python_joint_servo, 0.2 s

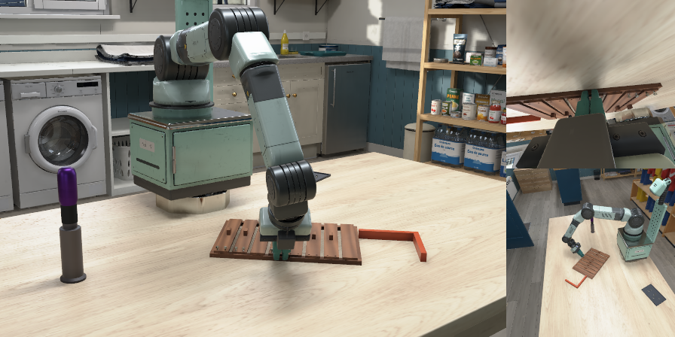R joints 13 73 2 73 12 68 14, 448 -74 783, -50 34 -80, -56 -83 0, 6. Camera 1345 -839 1243, -77 59 -24, 61 79 1
arm.servo_j([0.235, 1.273, 0.041, 1.283, 0.208, 1.194, 0.253])
arm.gripper.move(0.006)

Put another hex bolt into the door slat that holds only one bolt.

arm.servo_j([0.233, 1.277, 0.042, 1.282, 0.209, 1.190, 0.254])
arm.gripper.move(0.020)
